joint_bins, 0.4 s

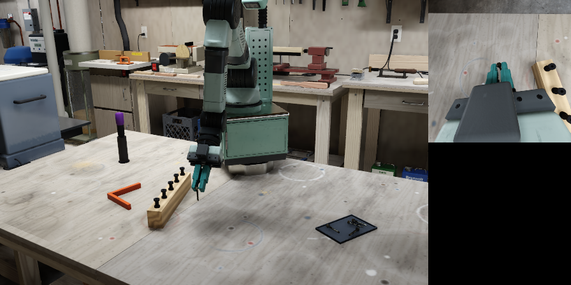R joints 25 46 -5 131 -3 -44 5, 439 -278 136, 64 -35 -68, -48 -88 1, 11. Camera 1541 -449 627, -93 19 -31, 21 98 -3

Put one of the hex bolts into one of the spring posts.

126 131 116 128 174 121 137 1
